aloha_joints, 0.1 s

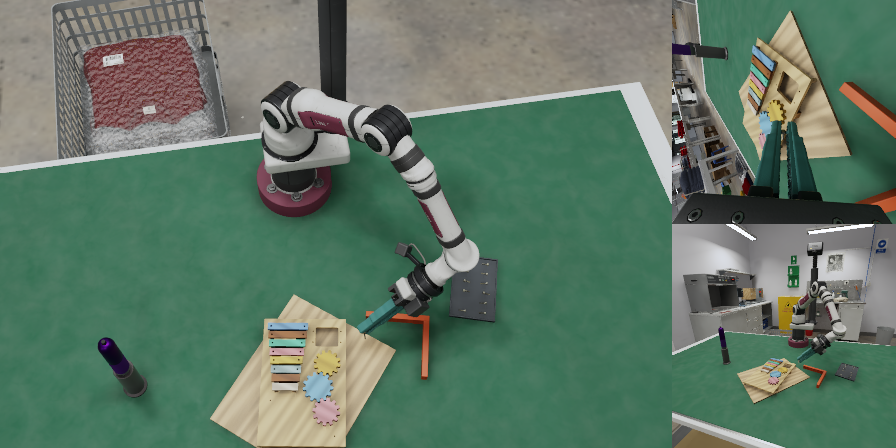R joints -37 53 89 -74 84 32, 408 92 87, 20 -74 -64, -12 63 -77, 6. Camera 978 -49 1504, -50 7 -87, 16 99 -1
[-0.651, 0.927, 1.562, -1.289, 1.468, 0.552, 0.08]

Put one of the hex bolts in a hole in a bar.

[-0.625, 0.931, 1.616, -1.387, 1.476, 0.373, 0.00]
